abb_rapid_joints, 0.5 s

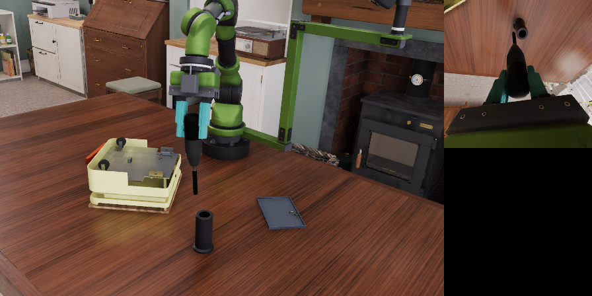R joints -31 27 0 68 -20 77 -18, 466 291 1036, 27 20 -94, -46 89 6, 37. Camera 1057 870 1362, -70 -59 -40, -66 75 5
MoveAbsJ [-30.9,26.6,0.3,68.3,-19.5,77.0,-17.6], vmax, fine, tool0;
g_MoveTo 37.2;

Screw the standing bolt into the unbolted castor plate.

MoveAbsJ [-23.1,18.7,-4.5,78.1,-15.6,80.3,-11.1], vmax, fine, tool0;
g_MoveTo 27.2;
